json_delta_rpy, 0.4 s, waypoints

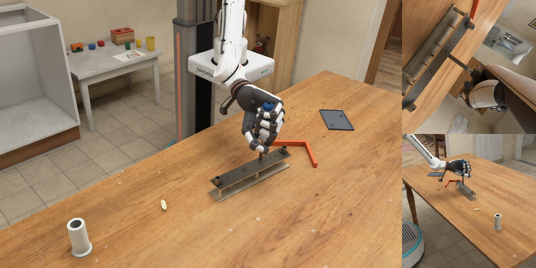R 651 -523 173, 54 -82 -18, 81 56 -18, 0, tips 49 92 145, 29 59 90, 8 56 92, -14 51 86, -30 48 82. Base. Camera 1114 -1167 717, -61 57 -55, 68 73 1

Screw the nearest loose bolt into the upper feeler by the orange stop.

{"arm": {"position": {"x": 0.0, "y": -0.3, "z": 11.5}, "rotation": {"roll": 0.3, "pitch": 0.5, "yaw": 0.3}, "thumb": {"thumb_x": 0.0, "thumb_y": 0.3, "thumb_z": 0.4}, "index": {"index_x": 0.2, "index_y": 6.7, "index_z": -6.6}, "middle": {"middle_x": -0.4, "middle_y": 8.9, "middle_z": -6.8}, "ring": {"ring_x": -1.2, "ring_y": 8.8, "ring_z": -8.1}, "little": {"little_x": -0.8, "little_y": 6.6, "little_z": -10.0}}, "base": {"forward": 0.0, "left": 0.1, "turn_left": 0.0}}
